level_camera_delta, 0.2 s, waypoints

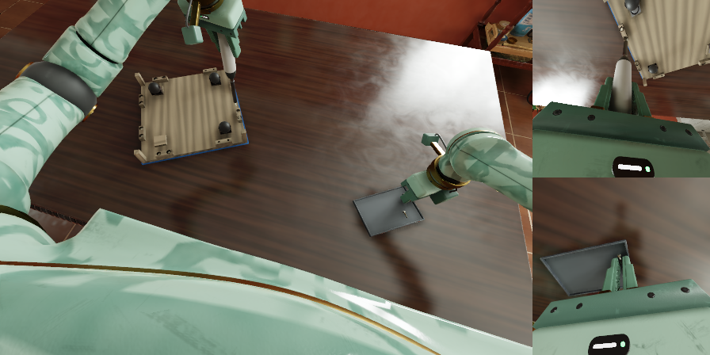R 360 543 209, 0 100 1, 95 0 30, 7. L -86 339 490, 14 95 28, -89 0 45, 30. Base. Camera 1322, 0 90 44, 100 0 0

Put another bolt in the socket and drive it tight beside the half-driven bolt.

R500504499499501500497 L501500500500500500470 B500499500
